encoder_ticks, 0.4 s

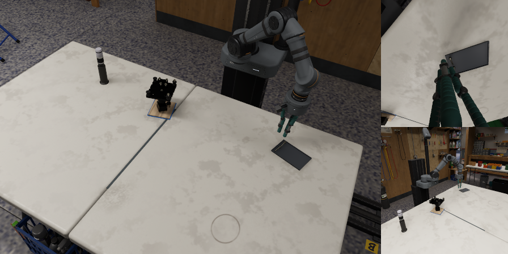R joints -9 -50 36 101 -18 53 -135, 417 339 64, 3 -6 -100, -7 100 -6, 22. Torso joints 676. Base. Camera 1534 391 1098, -64 -29 -71, -45 89 4
1942,1478,2458,3195,1839,2652,512,22,676,0,0,2048

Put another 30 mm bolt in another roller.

1955,1469,2501,3177,1910,2585,368,22,676,0,0,2048
